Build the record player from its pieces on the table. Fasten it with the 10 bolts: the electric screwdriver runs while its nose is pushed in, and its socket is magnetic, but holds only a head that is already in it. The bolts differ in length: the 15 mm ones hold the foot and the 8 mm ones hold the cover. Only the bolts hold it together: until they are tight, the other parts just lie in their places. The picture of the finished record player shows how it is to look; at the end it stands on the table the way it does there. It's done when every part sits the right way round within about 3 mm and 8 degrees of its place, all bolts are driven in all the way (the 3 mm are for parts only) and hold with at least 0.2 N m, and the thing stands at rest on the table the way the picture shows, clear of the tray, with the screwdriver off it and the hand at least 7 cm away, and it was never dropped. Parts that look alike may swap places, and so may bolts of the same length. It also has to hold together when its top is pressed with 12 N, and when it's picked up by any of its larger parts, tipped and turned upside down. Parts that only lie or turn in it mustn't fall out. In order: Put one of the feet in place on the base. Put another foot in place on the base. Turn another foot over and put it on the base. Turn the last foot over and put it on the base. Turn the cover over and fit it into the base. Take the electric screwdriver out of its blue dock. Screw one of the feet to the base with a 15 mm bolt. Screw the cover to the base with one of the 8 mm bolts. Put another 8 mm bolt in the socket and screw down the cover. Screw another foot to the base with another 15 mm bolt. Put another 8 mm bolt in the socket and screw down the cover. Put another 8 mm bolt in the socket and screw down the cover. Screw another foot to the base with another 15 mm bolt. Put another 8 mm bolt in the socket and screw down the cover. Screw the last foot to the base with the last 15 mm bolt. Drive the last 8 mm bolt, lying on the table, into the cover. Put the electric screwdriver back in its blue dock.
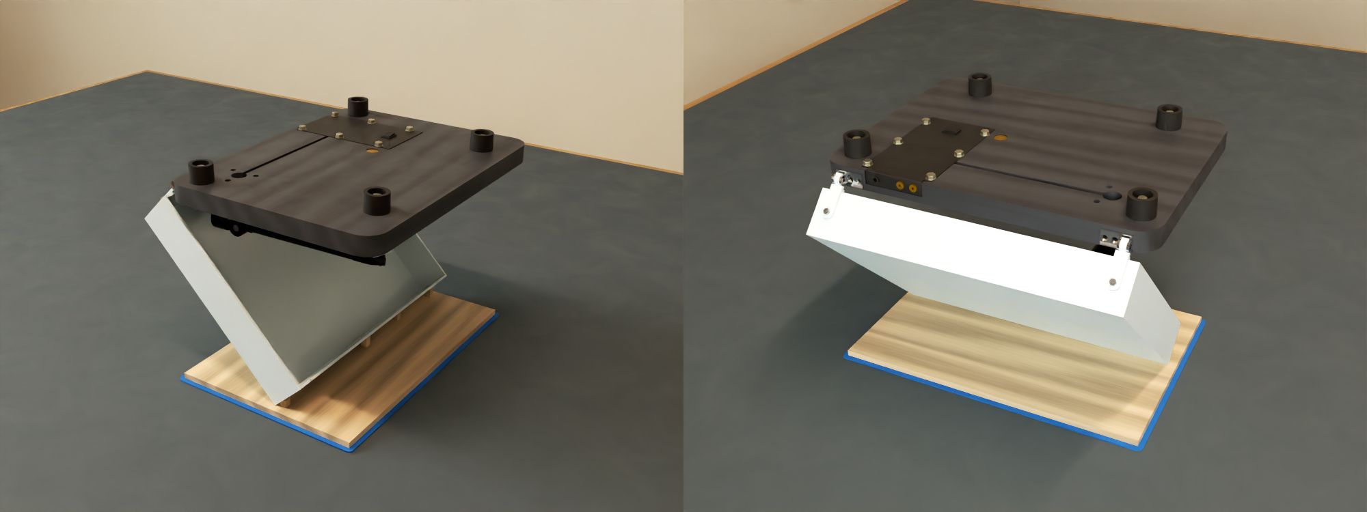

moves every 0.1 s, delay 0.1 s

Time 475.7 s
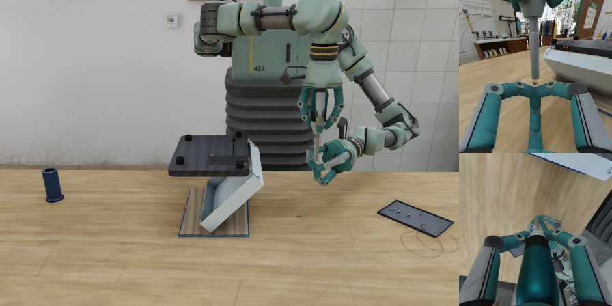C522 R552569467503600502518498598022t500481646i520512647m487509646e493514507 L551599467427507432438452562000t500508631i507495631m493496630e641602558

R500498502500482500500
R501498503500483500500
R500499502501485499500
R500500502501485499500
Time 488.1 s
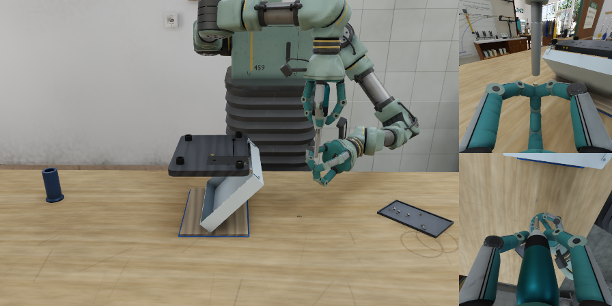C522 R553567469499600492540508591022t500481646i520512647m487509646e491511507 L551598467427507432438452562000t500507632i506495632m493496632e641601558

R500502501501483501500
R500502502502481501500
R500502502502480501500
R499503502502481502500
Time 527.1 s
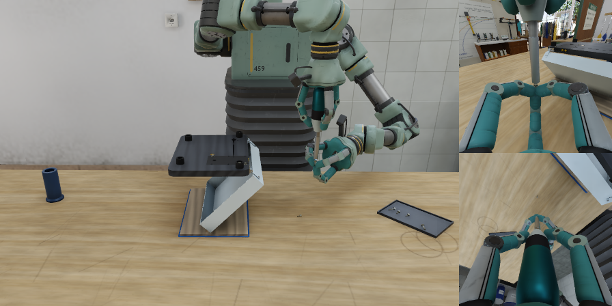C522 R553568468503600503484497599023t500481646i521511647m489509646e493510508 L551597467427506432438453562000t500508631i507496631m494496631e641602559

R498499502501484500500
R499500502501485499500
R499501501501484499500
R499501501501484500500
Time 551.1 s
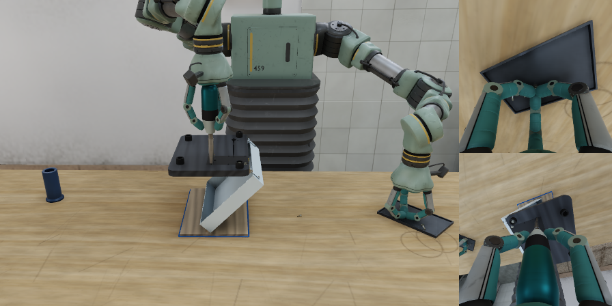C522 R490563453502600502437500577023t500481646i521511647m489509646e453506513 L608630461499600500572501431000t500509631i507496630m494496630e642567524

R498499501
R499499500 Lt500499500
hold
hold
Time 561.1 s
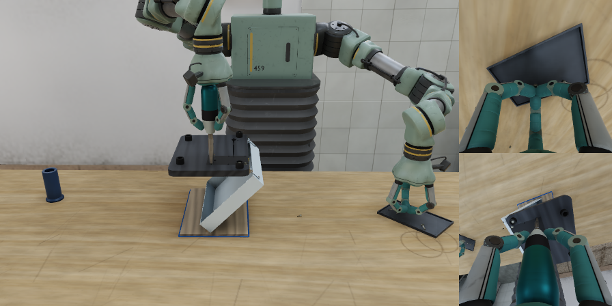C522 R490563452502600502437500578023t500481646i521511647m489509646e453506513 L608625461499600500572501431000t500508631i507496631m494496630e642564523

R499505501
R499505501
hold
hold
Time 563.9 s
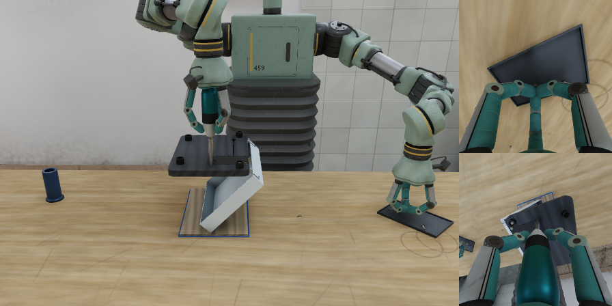C522 R490565453502600502437500577023t500481646i523509647m490511645e453507512 L609625461499600500572501431000t500508631i507496631m494496630e642564523

R498511500
hold
hold
hold
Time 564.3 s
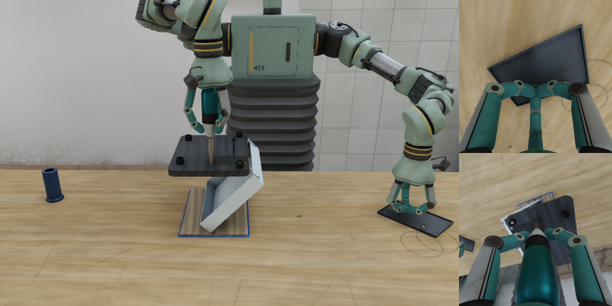C522 R490565452502600502437500578022t500481646i521512647m489510645e453507512 L608625461499600500572501431000t500508631i507496631m494496630e642564523

hold
hold
hold
hold
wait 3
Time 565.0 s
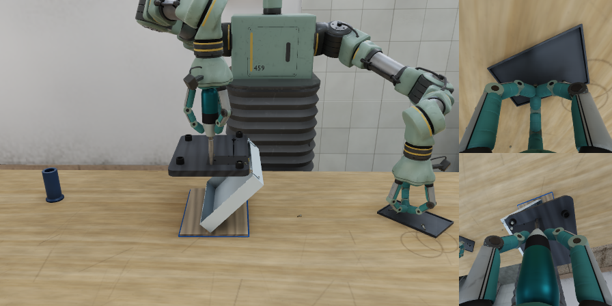C522 R490565452502600502437500578022t500481646i521512647m489510645e453507512 L608625461499600500572501431000t500508631i507496631m494496630e642564523

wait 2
R498512501t500516492i478487488m518488488
Rt500503499i496498499m503498499
Rt500499500i501500500m499500500
Rt500498500i502501500m498501500
Rt500497499i503501499m498501499
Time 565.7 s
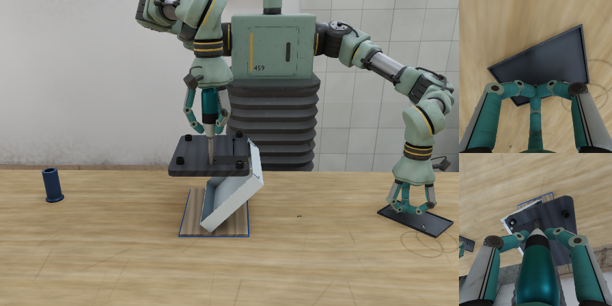C522 R490565452502600501437500578026t500480646i523513647m487511646e453507512 L609625461499600500572501431000t500508631i507496631m494496630e642564523

R497513500499500502500t500494500i505503500m493503500
R497513499498500502500t500490500i507504500m486506500
R497513500498500502500t500492501i503503500m487504501
Ri500501500m492502501
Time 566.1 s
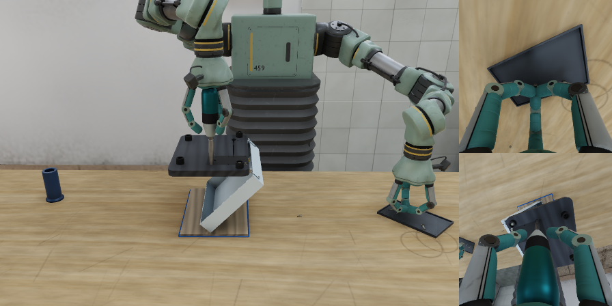C522 R490565452501600499437501578045t500470646i529516647m476515646e453507513 L609625461499600500572501431000t500508631i507496631m494496630e642564523

R497513501
Rt500505500i495497500m504497500
Ri495497500
Rt500505500i495497500m505497500
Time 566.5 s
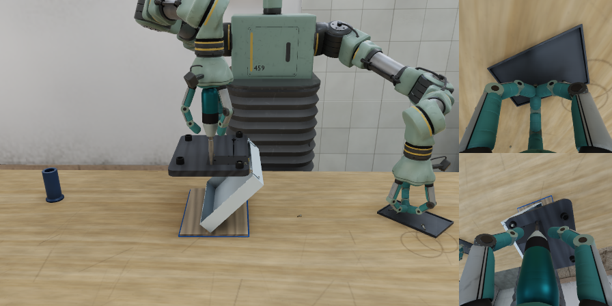C522 R490565452500600498437502578043t500471647i526515647m475515647e452507513 L609625461499600500572501431000t500508631i507496631m494496630e642564523

Rt500505500i495497500m505497500
Rt500505500i495497500m505497500
Rt500505500i495497500m505497500
Rt500505500i499499500m505497500
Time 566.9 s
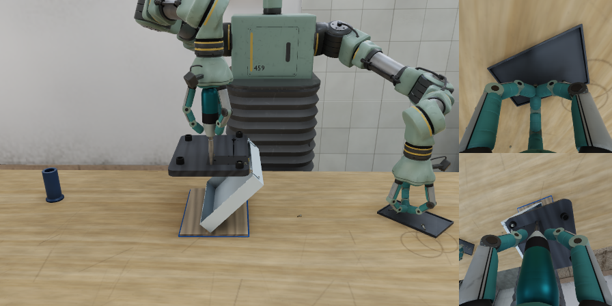C522 R490565452500600498437502578029t500479647i521512647m481511647e452507513 L608625461499600500572501431000t500508631i507496631m494496630e642564523

Rt500505500m505497500
Rt500502499i494497498m504498498
Rt500512493i481489490m517491490
Rt500522487i469482480m528484480
Rt500526484i465480474m532481474
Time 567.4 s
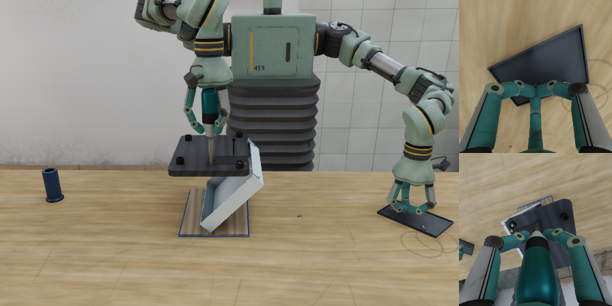C522 R490565452500600498437502578024t500482646i519511647m484509646e452507513 L609625461499600500572501431000t500508631i507496631m494496630e642564523

Rt500525485m532482475
Ri466480475
hold
hold
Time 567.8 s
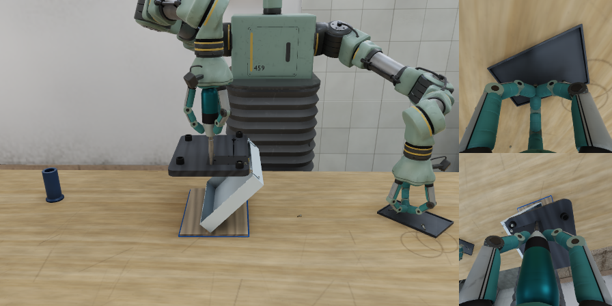C522 R490565452500600498437502578023t500482646i519511647m484508646e453507513 L609625461499600500572501431000t500508631i507496631m494496630e642564523

hold
hold
hold
hold
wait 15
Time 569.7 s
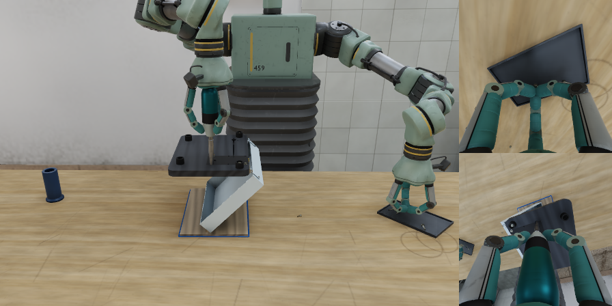C522 R490565452500600498437502578023t500482646i519511647m484508646e453507513 L609625461499600500572501431000t500508631i507496631m494496630e642564523

hold
hold
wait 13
R498509501 L498494501
R498503501 L496485502
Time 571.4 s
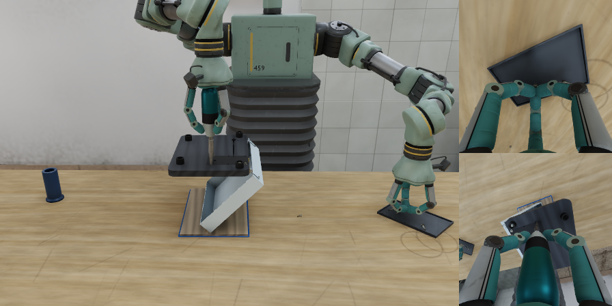C522 R490565452500600498437502578023t500482646i519511647m484508646e453507513 L608625461499600500572501431000t500508631i507496631m494496630e642564523

R498497501 L493478503501498501500
R498491501 L490478505502494503500
R499483502 L488482506504489506500
R501475503 L489486507506485508500
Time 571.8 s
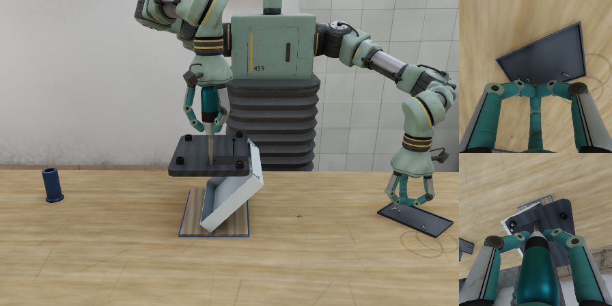C522 R489563451500600500437500577023t500482646i519511647m484508646e453506513 L606618462496600502576504435000t500508631i507496631m494496630e643561523

R506470507499499500500 L488488508508482509500
R514479512499497500500 L487490509509481510500
R520489515500495500500 L485492509510481509500
R522495514500495500500 L484493508510481509500
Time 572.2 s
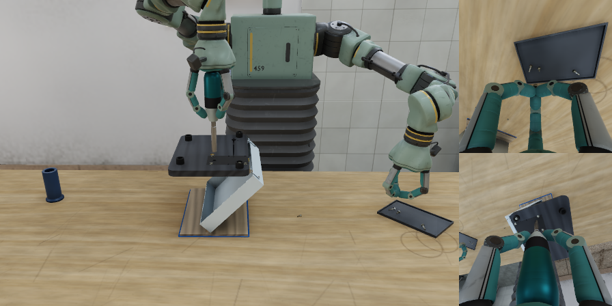C522 R493556454500600499435501576023t500482646i519511647m484508646e454501514 L601615465483598510587519454000t500508631i507496631m494496630e642562522

R523496514500494500500 L484493508511481508500
R524498516500494500500 L484493508512482508500
R525498517500494500500 L484493509512482508500
R525499518501494500500 L483493509513482508500
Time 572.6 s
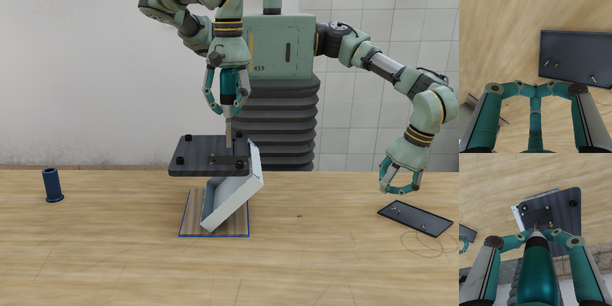C522 R502556459500600499430501571023t500482646i519511647m484508646e456500514 L595613467471594518592533478000t500508631i507496631m494496630e640564522

R525499518500494500500 L484493509513482507500
R526499518500494500500 L483493509514482507500
R526499517500494499500 L484493509514483506500
R525499517500494499500 L483493509515483506500
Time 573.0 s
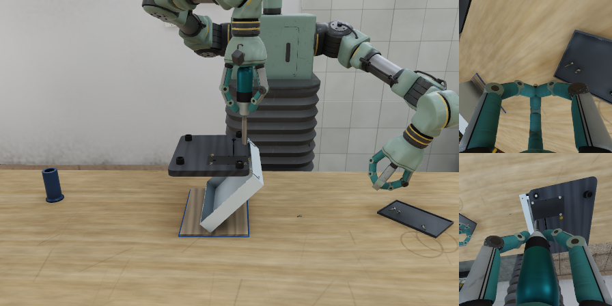C522 R511556464500600499425501566023t500482646i519511647m484508646e459499514 L589611470458587525591542504000t500508631i507496631m494496630e638567521

R525499517500494499500e512505495 L483493509515484505500
R525500518500494500500 L482494510516484505500
R526500517501494500500 L482494510517485505500
R526500517500494500500 L482494510517485504500
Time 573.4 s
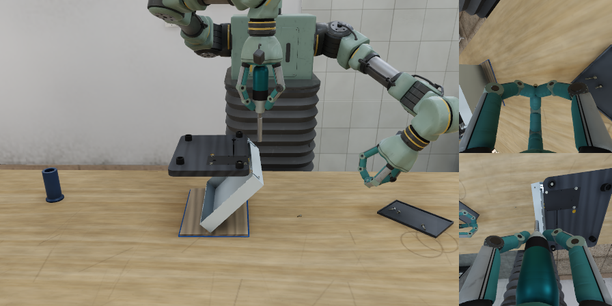C522 R520557470500600500420501560023t500482646i519511647m484508646e463500513 L583609473448579532585544529000t500508631i507496631m494496630e636570521

R526499517500494500500 L483494510518485504500
R526499518500494499500 L483494510518486504500
R525499518500494499500 L482493509518486504500
R525499518500494499500 L482493509519487503500
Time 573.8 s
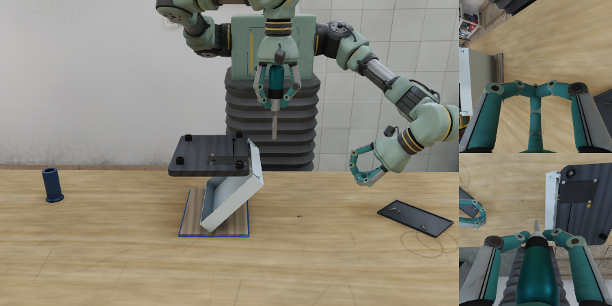C522 R529557475501600500416501554023t500482646i519511647m484508646e468500512 L577607476438568538576539552000t500508631i507496631m494496630e633574521

R525500517500494500500m532484475 L483494509519487503500
R525500517500494500500 L483493510520488503500
R524501516500494500500 L483494510520489503500
R524501516500494500500 L482493510521490502500
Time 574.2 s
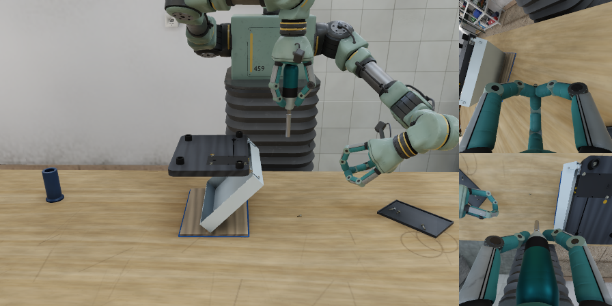C522 R538558481501600500412501548023t500482646i519511647m484508646e474500511 L572605479430556543565527571000t500508631i507496631m494496630e629578522

R522501515500494500500 L482493509521490502500
R521501515500494499500 L482494509521491501500
R518502513500495499500 L482493509521491502500
R515503512500495499500 L482494510521492501500
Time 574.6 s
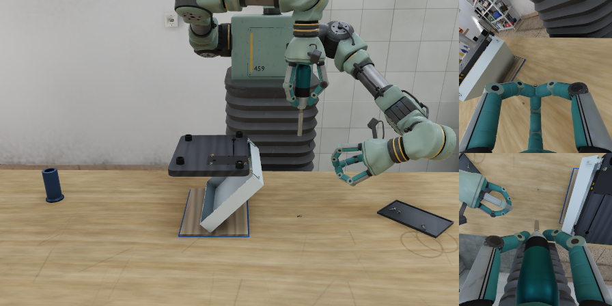C522 R546559485501600500409501542023t500482646i519511647m484508646e479500510 L566603481423543548556508582000t500508631i507496631m494496630e625582523

R512504509500496500500 L482493510522492501500
R511504508500496500500 L482494510522493501500
R509505507 L482494510523494501500
R507506506i467479474 L482494510523495501500
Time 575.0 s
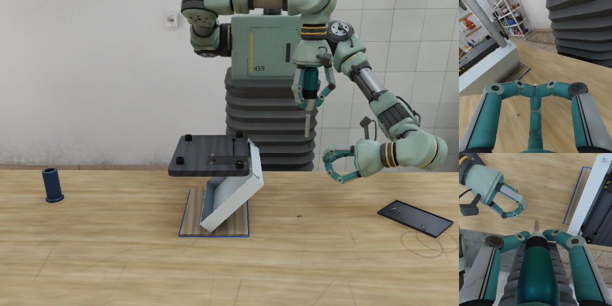C522 R551561488501600500407501537023t500482646i519511647m484508646e483501510 L559600485418527551548483586000t500508631i507496631m494496630e621587524

R505507505500499500500 L483494510523496501500e480515504
R504507505 L482493510523496501500
R503507504m532485476 L483494510521497501500
R501507503 L484494510520498501500
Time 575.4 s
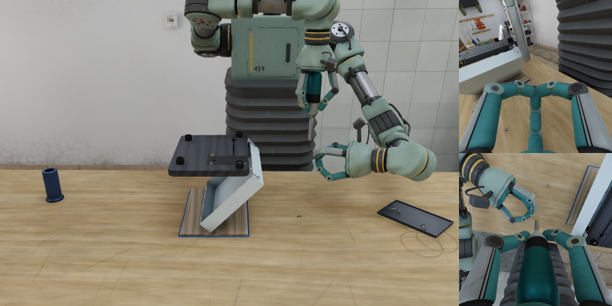C522 R552564489501600500407501537023t500482646i519511647m484508646e484503509 L554598487416513552545464582000t500508631i507496631m494496630e614593527

R500508502 L488496508515499501500
R499508502500499500500 L493497505
R499505502
R500502502
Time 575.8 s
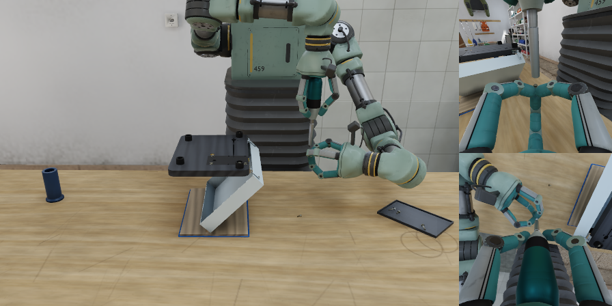C522 R553568489501600501407501536023t500482646i519511647m484508646e484505509 L551597489415505553545453576000t500508631i507496631m494496630e611596528

hold
hold
L499498502500500499500
hold
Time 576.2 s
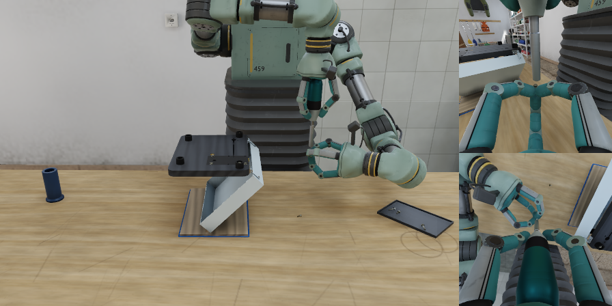C522 R553568489501600500407501536023t500482646i519511647m484508646e485505509 L551597489415505553545453576000t500508631i507496631m494496630e611596528

hold
hold
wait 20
R498498501499504500500i466480474
R498499501499510500500
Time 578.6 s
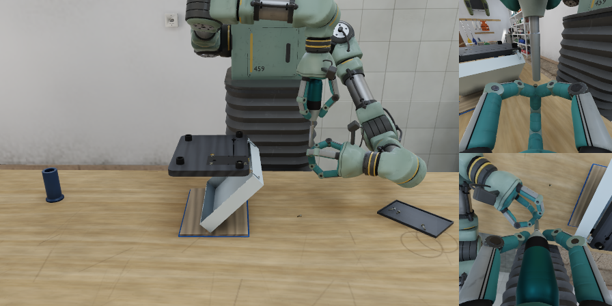C522 R553568489501600500407501536023t500482646i519511647m484508646e484505509 L551597489415506553544453576000t500508631i507496631m494496630e611596528

R499500501499515500500
R499500501500518500500
R499500501500519500500
R499500501500519500500
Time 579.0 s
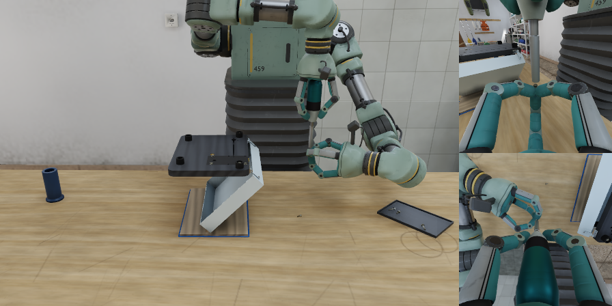C522 R553569489501600500416501554023t500482646i519511647m484508646e484506508 L551597489415506553544453576000t500508631i507496631m494496630e611596528

R499500501499518500500
R499500501499517500500
R499500501499516500500
R499500501500516500500
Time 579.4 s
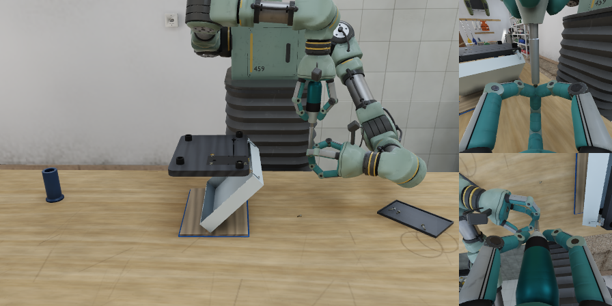C522 R553569489500600499429501570023t500482646i519511647m484508646e484507508 L551597489415506553544453576000t500508631i507496631m494496630e611596528

R499500501500516500500
R499500501500516500500
R499500502499509500500
R499499502500497500500
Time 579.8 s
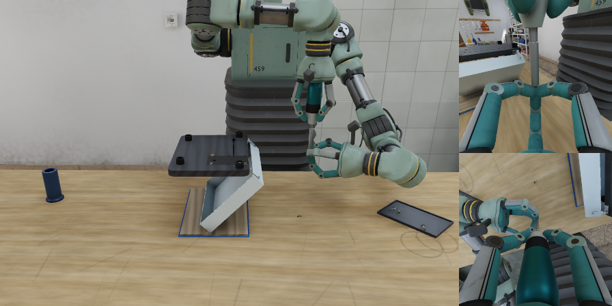C522 R553570489500600499443501582023t500482646i519511647m484508646e485508508 L551597489415506553544453576000t500508631i507496631m494496630e611596528

R499499502500487500500
R499498501500482500500
R499498502500481500500
R499498502500480500500
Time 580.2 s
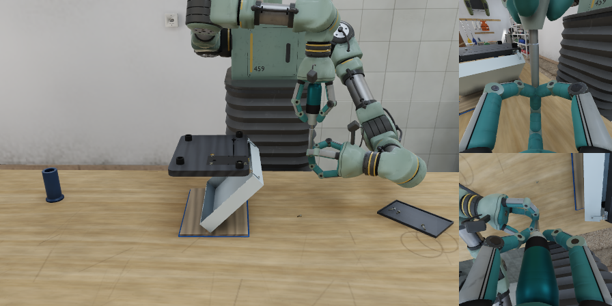C522 R553570489500600499429501571023t500482646i519511647m484508646e485508508 L551597489415506553544453576000t500508631i507496631m494496630e611596528

R498498502501480500500
R499498501501481500500
R499498501501481500500
R499498502500481500500
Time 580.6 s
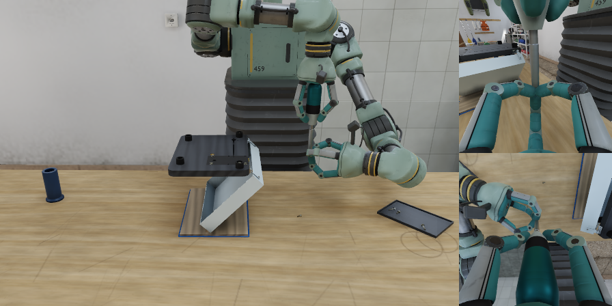C522 R553571489500600500415500552023t500482646i519511647m484508646e485507508 L551597489415506553544453576000t500508631i507496631m494496630e611596528

R499498502500481500500
R499498502500481500500
R499498501500481500500
R499498501500481500500
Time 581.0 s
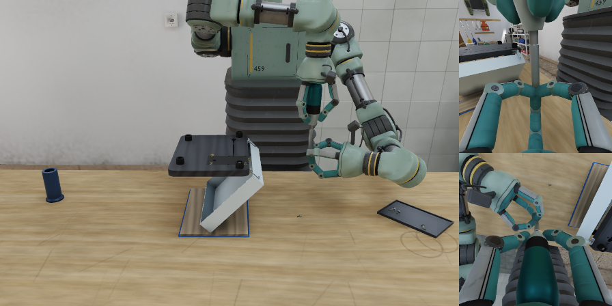C522 R553571489500600500405500531023t500482646i519511647m484508646e485506508 L551597489415506553544453576000t500508631i507496631m494496630e611596528

R499497501500481499500
R498497502500481499500
R498497502500480499500i466479474e498504498
R498498502500480499500
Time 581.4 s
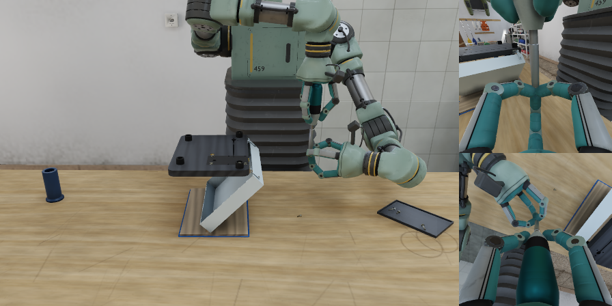C522 R552570489501600500400501509023t500482646i519511647m484508646e484506508 L551597489415506553544453576000t500508631i507496631m494496630e611596528

R498498502499482499500
R498499502499484499500
R498498502499485499500
R498498502499485499500
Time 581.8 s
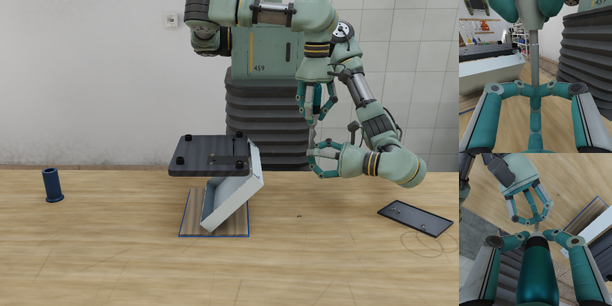C522 R552571489502600500401502488023t500482646i519511647m484508646e483506508 L551597489415506553544453576000t500508631i507496631m494496630e611595528

R497498502499485499500
R497498502499486499500
R497498501499486499500
R498498501499486499500
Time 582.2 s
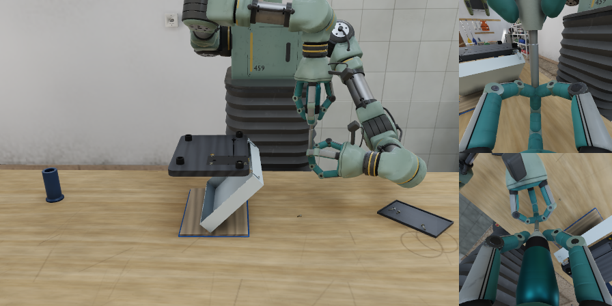C522 R551571489503600499404502471023t500482646i519511647m484508646e482506508 L551597489415506553544453576000t500508631i507496631m494496630e611595528

R498498502499485500500
R498498503499484500500
R497498503499483500500
R497498503498483499500
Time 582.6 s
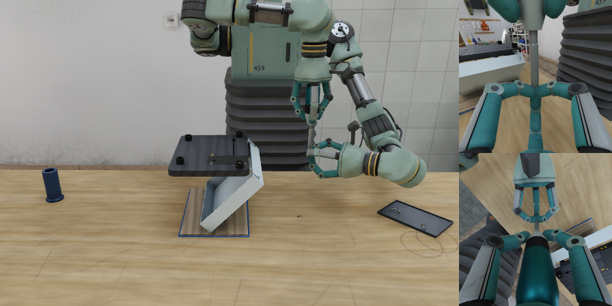C522 R551571490503600499412502453023t500482646i519511647m484508646e482505508 L551597489415506553544453576000t500508631i507496631m494496630e611595528

R497498502498483499500
R497498502498483499500
R497499503498484498500
R496499504497486497500
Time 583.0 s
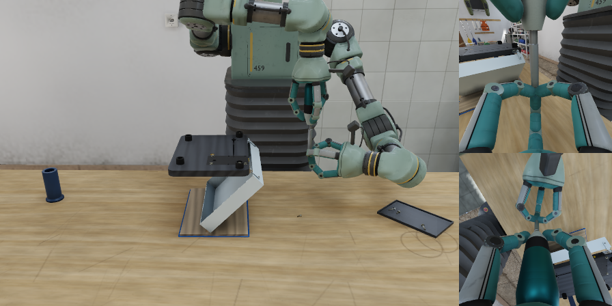C522 R550571490505600498423502436023t500482646i519511647m484508646e480505508 L551597489415506553544453576000t500508631i507496631m493496630e611595528

R496499504497492496500
R496499503498501497500
R497499502500509497500
R498498502500512498500
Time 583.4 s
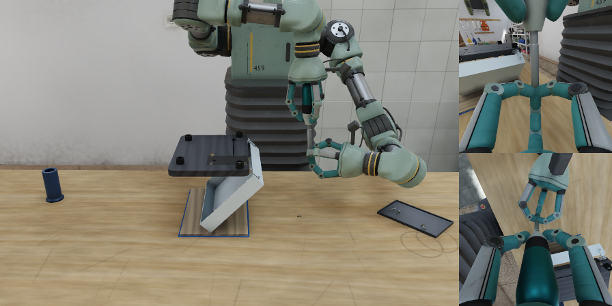C522 R549571491509600496424504435023t500482646i519511647m484508646e476506508 L551597489415506553544453576000t500508631i507496631m493496630e611595528

R498498502500511498500
hold
hold
hold
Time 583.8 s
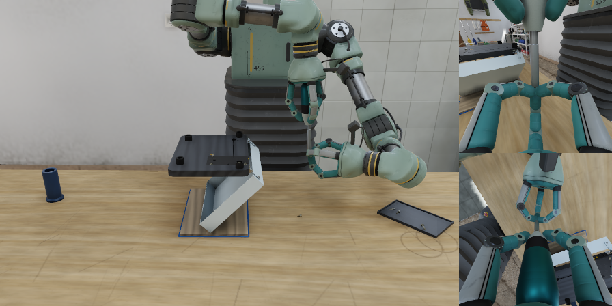C522 R549571491510599495419505441023t500482646i519511647m484508646e475506508 L551597489415506553544453576000t500508631i507496631m493496630e611595528

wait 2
R499498501500501500500
R499498502500504499500
R498499502500509499500
R498499502500512498500
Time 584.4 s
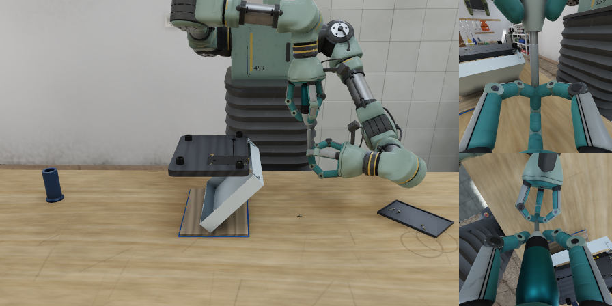C522 R549571491510599495418505443023t500482646i519511647m484508646e475507508 L551597489415506553544453576000t500508631i507496631m493496630e611595528

R498498502501513498500
R498498502501514498500
R499498502501516498500
R499498502501517498500
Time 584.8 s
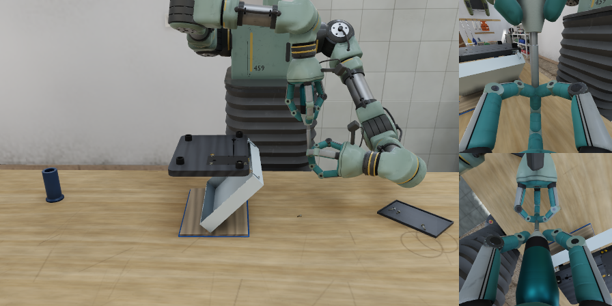C522 R549571491511599494410508457023t500482646i519511647m484508646e474508508 L551597489415506553544453576000t500508631i507496631m494496630e611595528

R499498502502517498500
R499498502502517498500
R499498501502517498500
R499498501502517499500
